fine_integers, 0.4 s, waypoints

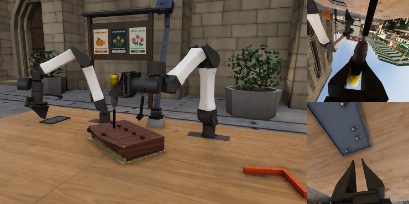R 234 -590 45, 13 -5 -99, 18 98 -3, 21. L 361 -48 229, 4 -100 3, 100 4 3, 29. Camera 1119 433 368, -91 -37 -19, -38 93 1
23430,-59023,4478,2767,29982,-650,2100,36064,-4809,22932,11676,11877,-11705,2896

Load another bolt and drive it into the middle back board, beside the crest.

21181,-61259,3251,967,31031,-637,2100,36060,-4819,22950,11676,11877,-11705,2433
